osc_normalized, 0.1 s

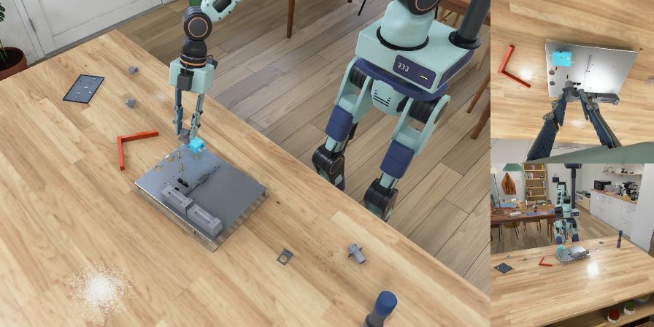R 669 -232 960, 32 9 -94, -44 90 -6, 31. Base. Camera 1126 473 1765, -45 -47 -75, -72 70 0

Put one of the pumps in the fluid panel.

[0.042, -0.109, -0.056, 0.044, -0.073, -0.145, 0.74, 0.000, 0.000, 0.000]
